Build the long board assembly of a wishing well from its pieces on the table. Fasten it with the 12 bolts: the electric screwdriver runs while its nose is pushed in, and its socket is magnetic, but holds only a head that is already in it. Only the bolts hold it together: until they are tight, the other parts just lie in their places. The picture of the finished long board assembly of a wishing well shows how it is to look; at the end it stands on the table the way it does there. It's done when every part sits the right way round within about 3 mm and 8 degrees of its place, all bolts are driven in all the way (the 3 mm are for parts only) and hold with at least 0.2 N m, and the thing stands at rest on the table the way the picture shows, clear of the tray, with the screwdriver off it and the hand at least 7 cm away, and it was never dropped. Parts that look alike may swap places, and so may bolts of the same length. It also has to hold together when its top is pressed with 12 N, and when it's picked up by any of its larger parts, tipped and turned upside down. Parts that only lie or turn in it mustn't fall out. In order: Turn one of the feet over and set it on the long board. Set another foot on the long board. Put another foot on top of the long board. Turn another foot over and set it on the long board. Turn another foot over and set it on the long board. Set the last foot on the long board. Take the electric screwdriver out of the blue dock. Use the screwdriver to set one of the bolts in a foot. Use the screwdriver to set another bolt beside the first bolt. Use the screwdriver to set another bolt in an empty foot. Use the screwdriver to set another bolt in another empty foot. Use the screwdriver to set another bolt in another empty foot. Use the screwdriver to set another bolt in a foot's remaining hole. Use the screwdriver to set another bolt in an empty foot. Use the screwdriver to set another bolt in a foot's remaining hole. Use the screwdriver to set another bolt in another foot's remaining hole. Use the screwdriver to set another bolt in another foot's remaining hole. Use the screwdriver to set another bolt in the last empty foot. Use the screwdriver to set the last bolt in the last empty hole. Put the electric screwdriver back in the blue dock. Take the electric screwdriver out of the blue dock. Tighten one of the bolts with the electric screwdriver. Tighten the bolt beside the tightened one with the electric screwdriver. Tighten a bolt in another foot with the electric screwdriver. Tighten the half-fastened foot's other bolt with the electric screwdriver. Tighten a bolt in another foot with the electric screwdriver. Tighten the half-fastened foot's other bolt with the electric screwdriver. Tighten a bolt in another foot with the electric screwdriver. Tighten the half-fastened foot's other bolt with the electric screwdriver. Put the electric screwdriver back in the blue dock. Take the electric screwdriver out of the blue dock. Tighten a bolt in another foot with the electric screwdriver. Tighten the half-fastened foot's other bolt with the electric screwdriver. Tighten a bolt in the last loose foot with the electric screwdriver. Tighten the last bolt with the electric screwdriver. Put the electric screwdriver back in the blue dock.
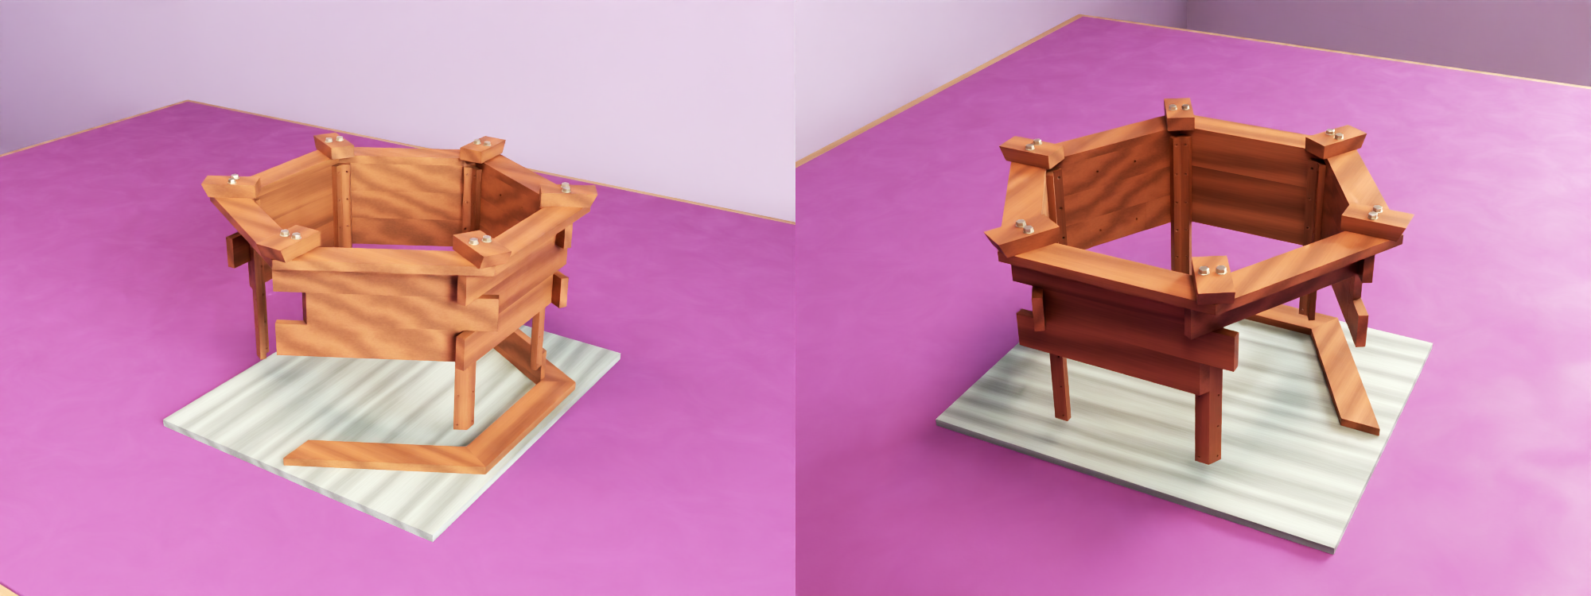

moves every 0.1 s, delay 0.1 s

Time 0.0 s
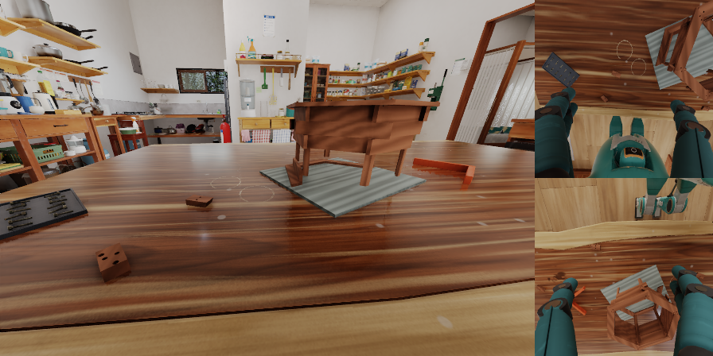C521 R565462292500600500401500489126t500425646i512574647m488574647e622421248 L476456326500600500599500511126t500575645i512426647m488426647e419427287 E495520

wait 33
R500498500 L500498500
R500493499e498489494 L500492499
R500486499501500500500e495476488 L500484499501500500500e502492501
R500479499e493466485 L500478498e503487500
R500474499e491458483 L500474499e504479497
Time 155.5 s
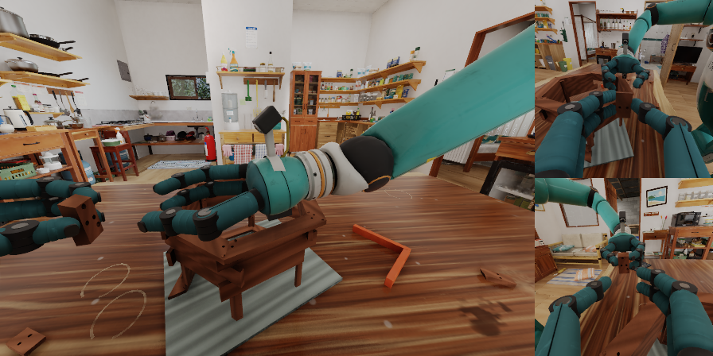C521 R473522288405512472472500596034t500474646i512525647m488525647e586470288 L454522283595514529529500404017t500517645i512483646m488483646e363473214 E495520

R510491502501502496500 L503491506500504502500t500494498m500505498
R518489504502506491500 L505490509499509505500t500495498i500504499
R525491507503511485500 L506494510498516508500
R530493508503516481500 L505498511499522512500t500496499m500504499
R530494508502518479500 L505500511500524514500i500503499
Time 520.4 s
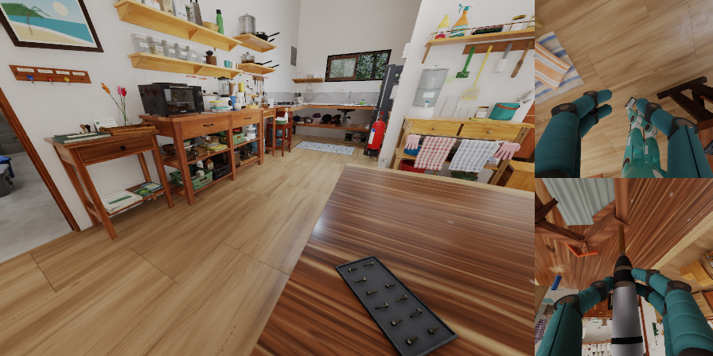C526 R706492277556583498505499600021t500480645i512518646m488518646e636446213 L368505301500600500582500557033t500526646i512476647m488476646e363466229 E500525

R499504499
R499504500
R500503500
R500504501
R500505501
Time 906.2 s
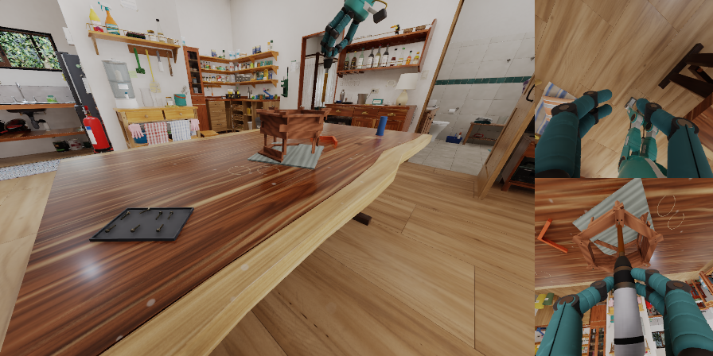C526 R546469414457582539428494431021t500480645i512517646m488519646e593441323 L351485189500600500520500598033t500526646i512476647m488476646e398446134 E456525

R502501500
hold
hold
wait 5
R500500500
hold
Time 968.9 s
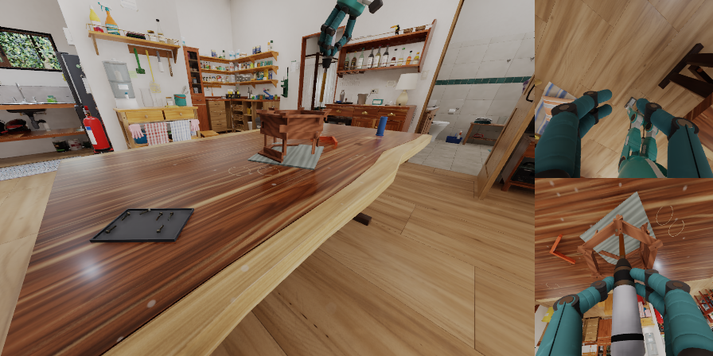C526 R544468412469589534422496437020t500480645i512516646m488518646e588440326 L351486189500600500520500598033t500526646i512476647m488476646e398447134 E456525

hold
hold
hold
hold
hold
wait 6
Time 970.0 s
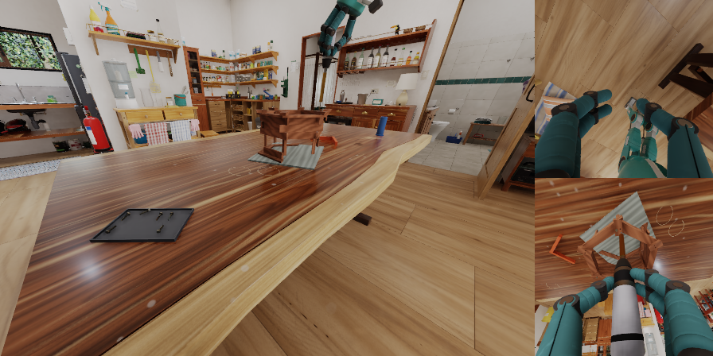C526 R544468412469589534422496437020t500481645i512516646m488518646e588440326 L351486189500600500520500598033t500526646i512476647m488476646e398447134 E456525

hold
hold
Ri500484494
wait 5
Rm500478491
hold
hold
hold
Rm500477490
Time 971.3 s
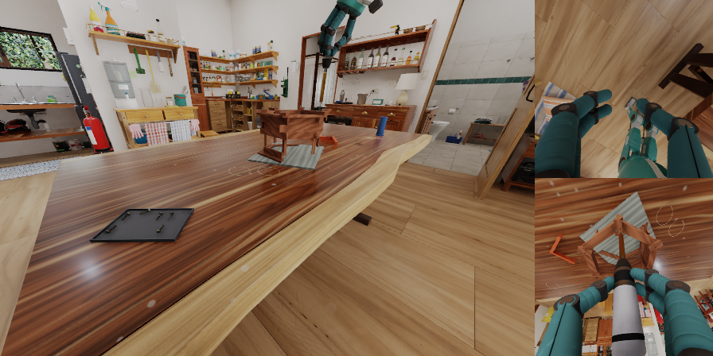C526 R544468412469589534422496437020t500481645i512517646m488518646e588440326 L351486189500600500520500598033t500526646i512476647m488476646e398447134 E456525

hold
hold
hold
hold
hold
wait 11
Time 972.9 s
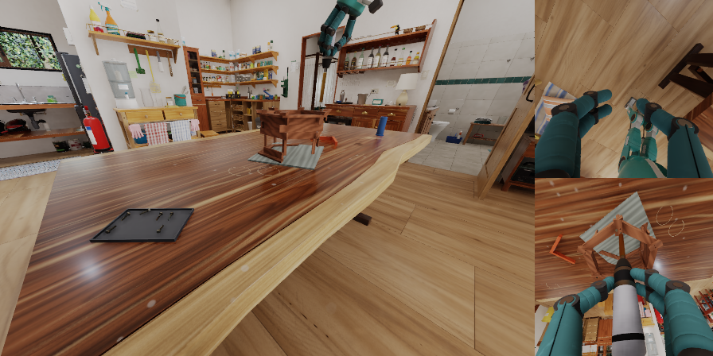C526 R544468412469589534422496437020t500481645i512517646m488518646e588440326 L351486189500600500520500598033t500526646i512476647m488476646e398447134 E456525

hold
hold
hold
hold
hold
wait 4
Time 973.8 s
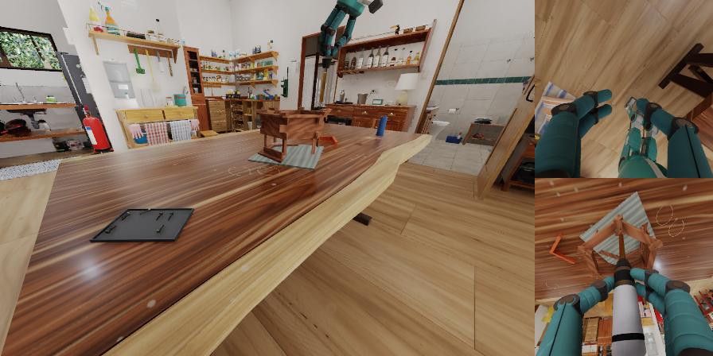C526 R544468412469589534422496437020t500481645i512517646m488518646e588440326 L351486189500600500520500598033t500526646i512476647m488476646e398447134 E456525

hold
hold
hold
hold
hold
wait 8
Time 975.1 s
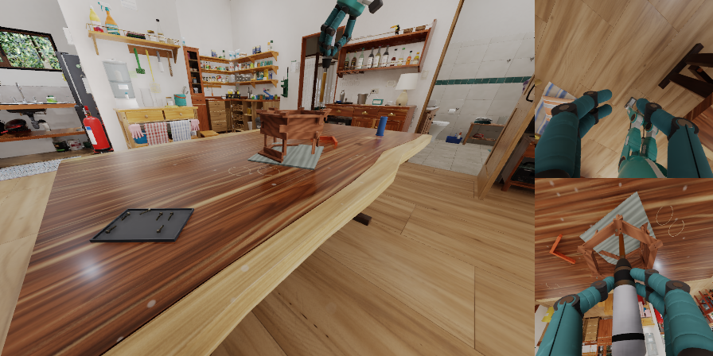C526 R544468412469589534422496437020t500481645i512517646m488518646e588440326 L351486189500600500520500598033t500526646i512476647m488476646e398447134 E456525

hold
hold
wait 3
R501501499
R502503498
R502504498
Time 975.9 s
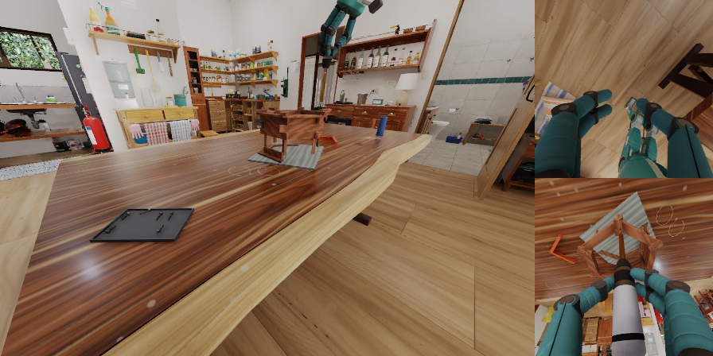C526 R544469412469589534422496437020t500481645i512517646m488518646e588440326 L351486189500600500520500598033t500526646i512476647m488476646e398447134 E456525

R501504498
R501503499
R501502499
R500502500
R500503500
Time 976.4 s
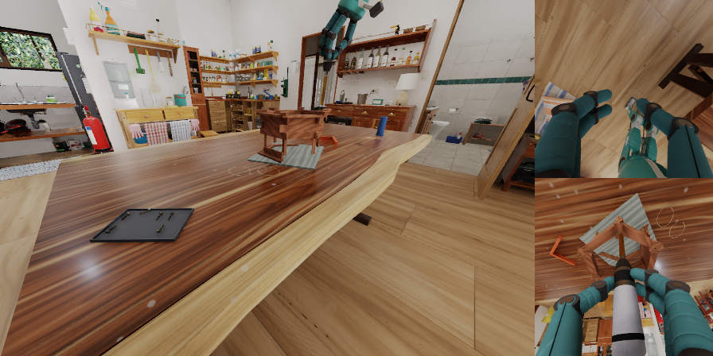C526 R545471412469589534422496437020t500481645i512517646m488518646e590441325 L351486189500600500520500598033t500526646i512476647m488476646e398447134 E456525

R500503500
R500503500
R500504500
R501504499
R500504499
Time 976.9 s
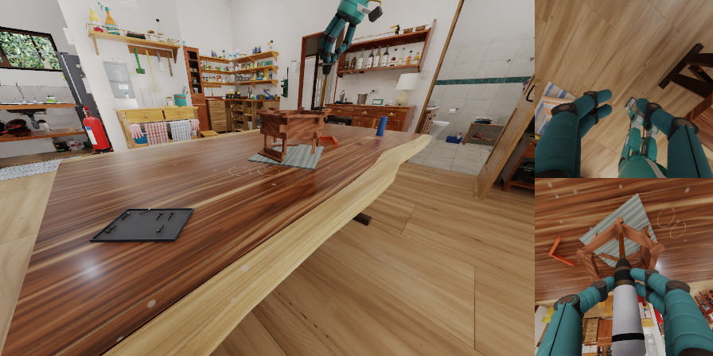C526 R545473412469589534422496437020t500481645i512517646m488518646e590441325 L351486189500600500520500598033t500526646i512476647m488476646e398447134 E456525

R500504500
R499504500
R500504500
R500505500t500524488
hold
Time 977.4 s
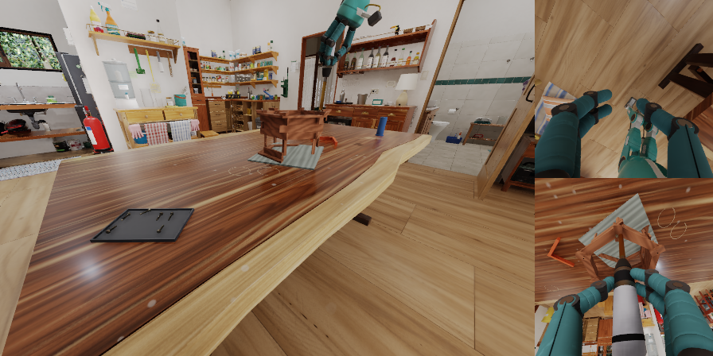C526 R545475412468588534422496437020t500481645i512517646m488518646e591441325 L351486189500600500520500598033t500526646i512476647m488476646e398447134 E456525

hold
R500504501t500524489
R500505501
hold
hold
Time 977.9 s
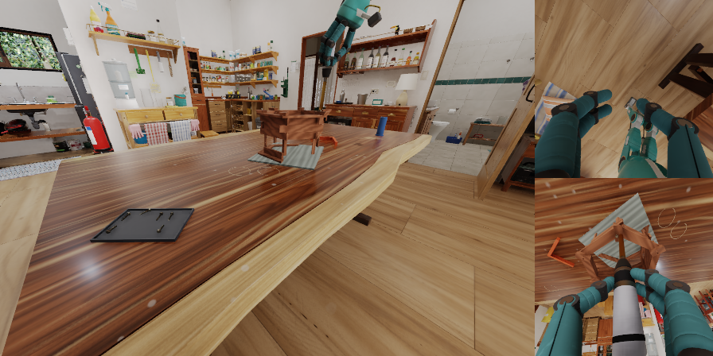C526 R545475412468588534422496437019t500481644i512517646m488518646e591441325 L351486189500600500520500598033t500526646i512476647m488476646e398447134 E456525

hold
hold
hold
hold
hold
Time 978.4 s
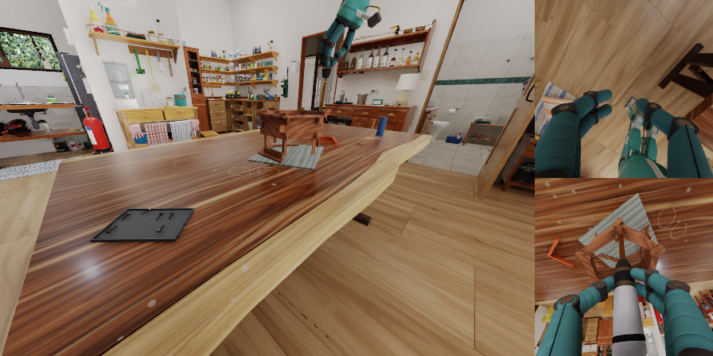C526 R545475412468588534422496437019t500481644i512517646m488518646e591441325 L351486189500600500520500598033t500526646i512476647m488476646e398447134 E456525

hold
Ri500483493
hold
hold
hold
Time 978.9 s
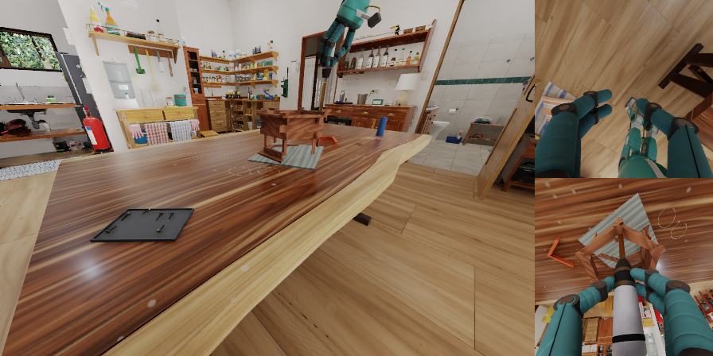C526 R545475412468588534422496437019t500481644i512517646m488518646e591441325 L351486189500600500520500598033t500526646i512476647m488476646e398447134 E456525

hold
Rt500522491i500485495m500480492
R500502501t500516493i500489496m500484494
R501502501499500501500t500513495i500492497m500487495
R501502501496500506500t500511496i500494498m500489496
R502503501494500512500t500509497i500496499m500490497
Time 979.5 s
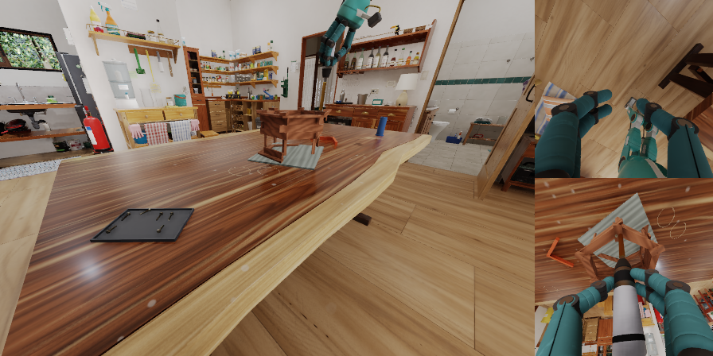C526 R545475412466588533422494437020t500481645i512517646m488519646e591441325 L351486189500600500520500598033t500526646i512476647m488476646e398447134 E456525

R502504501494500515500t500507498i500497499m500490497
R502503500496501516500t500505499m500490497
R501503500501502514500m500490497
R500503499506503510500t500503500
R499503497509503509500t500502500i500496499
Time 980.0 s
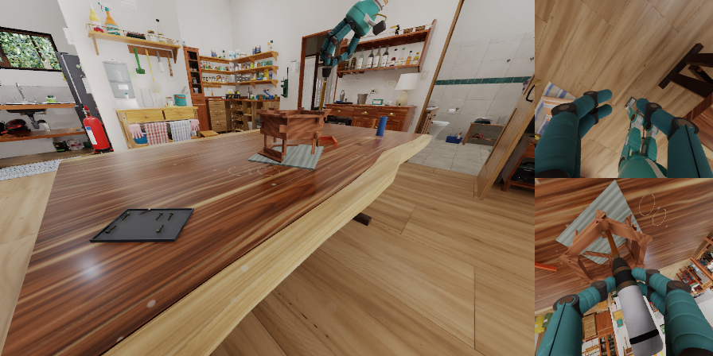C526 R546475412446578531425473439022t500482644i512519647m488522648e593442323 L351486189500600500520500598033t500526646i512476647m488476646e398447134 E456525

R499504497509503508500m500489496
R500503498508503508500i500498500m500490496
R500503499508503507500
R498503499509502500500
R497502498510501492500
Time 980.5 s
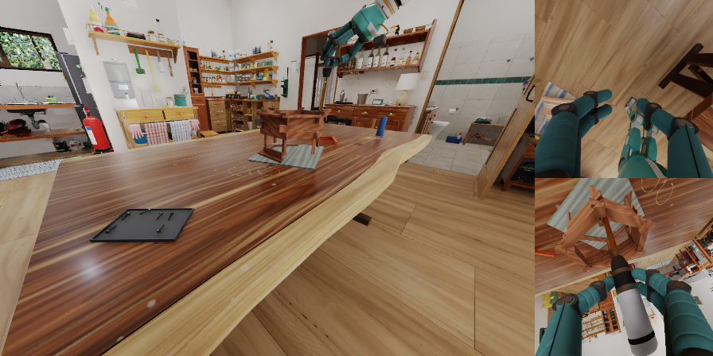C526 R546476412440565547425474439023t500480645i512518647m488522648e603440314 L351486189500600500520500598033t500526646i512476647m488476646e398447134 E456525

R497501499510500489500m500489496
R499501500509500489500
R499501500506500493500m500491497
R500501500m500493498
hold
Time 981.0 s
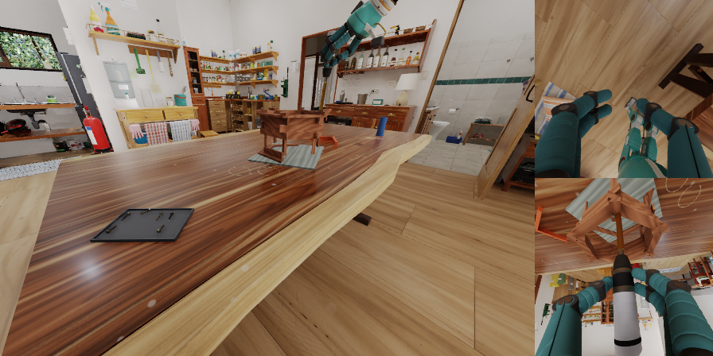C526 R545475411450566557422496437024t500478645i512518647m488519646e605438310 L351486189500600500520500598033t500526646i512476647m488476646e398447134 E456525

hold
hold
R500501500499500498500t500513496i500493498m500489496
R500501501496500497500t500522491i500486495m500482493
R499500501495500496500t500527488i500482493m500478491
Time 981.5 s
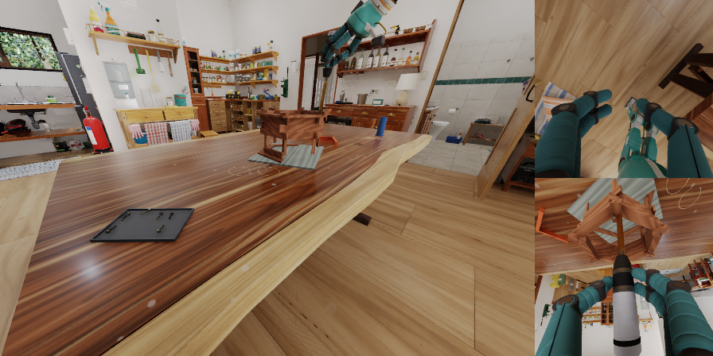C526 R545476411451567556422496437023t500479645i512518646m488519646e605438310 L351486189500600500520500598033t500526646i512476647m488476646e398447134 E456525

R498500501494500495500i500482493
R499500501495500496500i500481493m500477490
hold
hold
hold
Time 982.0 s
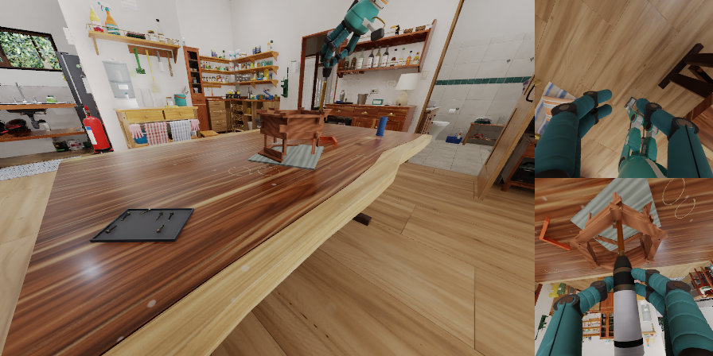C526 R545475411455574550422496437021t500480645i512518646m488518646e602439314 L351486189500600500520500598033t500526646i512476647m488476646e398447134 E456525

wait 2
Rm500478491
R500498500
R500495500
R499491501t500526488
R499487501
R499486501
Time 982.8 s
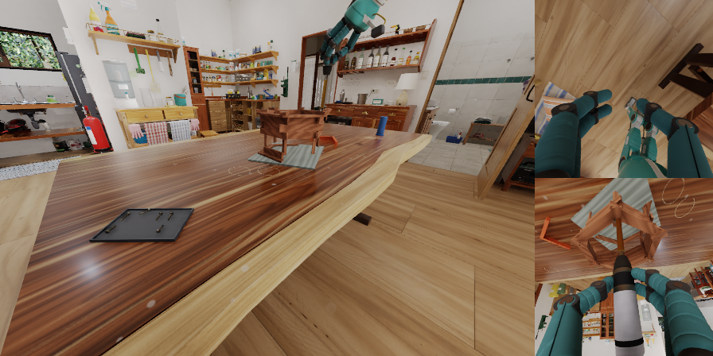C526 R545473411455574550422496437021t500480645i512518647m488518646e602439314 L351486189500600500520500598033t500526646i512476647m488476646e398447134 E456525

R497488502
R497491503
R498494503
R499496501
hold
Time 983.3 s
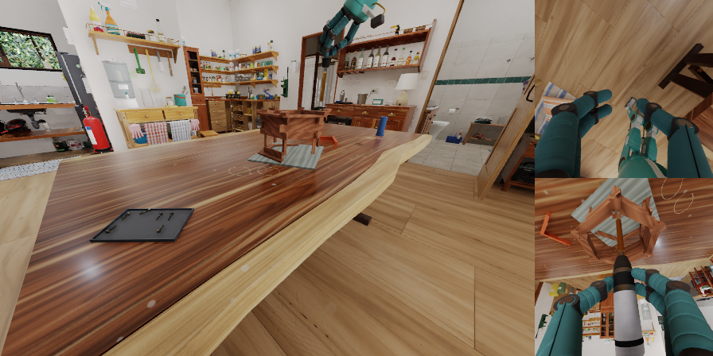C526 R544468413455574550422496437021t500480645i512518647m488518646e600439316 L351486189500600500520500598033t500526646i512476647m488476646e398447134 E456525

hold
hold
hold
hold
hold
hold
hold
hold
hold
hold
hold
hold
hold
hold
hold
hold
hold
Ri500481492
Rm500478491
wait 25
Rm500478492
hold
hold
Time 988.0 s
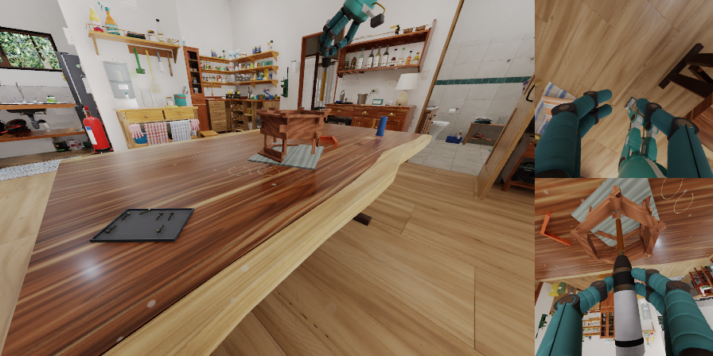C526 R544468413455574550422496437021t500480645i512518647m488519646e600439316 L351486189500600500520500598033t500526646i512476647m488476646e398447134 E456525

Rm500478491
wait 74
R498493498499500499500
R493483496498499498500
R480483492495497495500
R465493486491494491500
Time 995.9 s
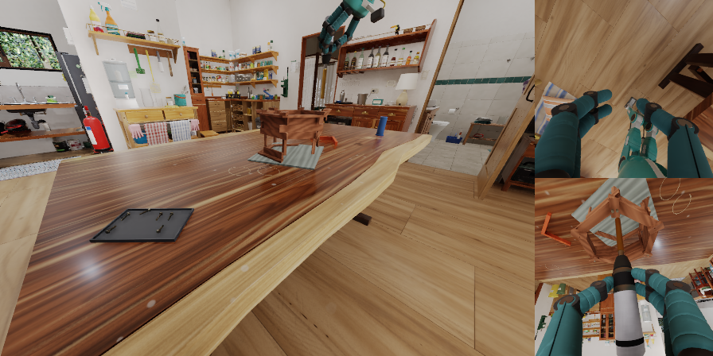C526 R543465412456575549422496437021t500480645i512518647m488519646e599439317 L351486189500600500520500598033t500526646i512476647m488476646e398447134 E456525

R455501480489492488500
R453504476489490487500e466503524
R454505475491489488500
R453506474492489488500
R453511473492488488500
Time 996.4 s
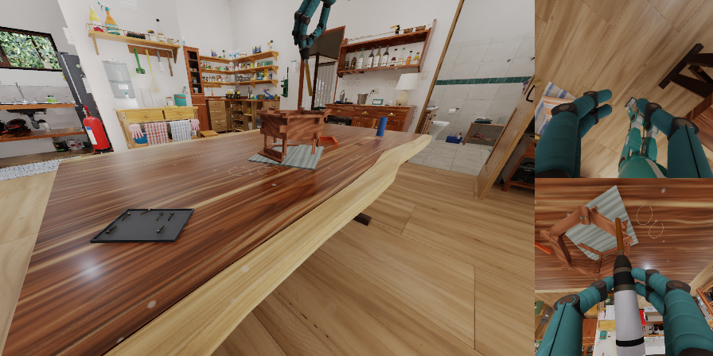C526 R521466400467590528433499426021t500480645i512518647m488519646e583441329 L351486189500600500520500598033t500526646i512476647m488476646e398447134 E456525

R455514473492488489500
R456517471493487489500e466501511
R458520469495487490500
R460520468496486490500
R462521468496485490500
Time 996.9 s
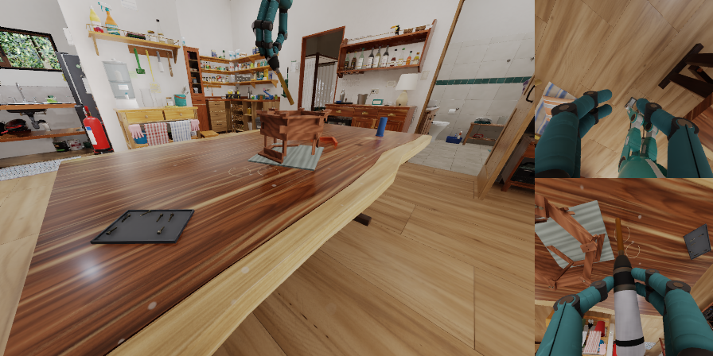C526 R497475384483598511452502413021t500480645i512518647m488519646e564443337 L351486189500600500520500598033t500526646i512476647m488476646e398447134 E456525

R463519467496485491500
R464519465497485491500
R466519464498485491500
R466520462499484491500e468503501
R467521461499483492500
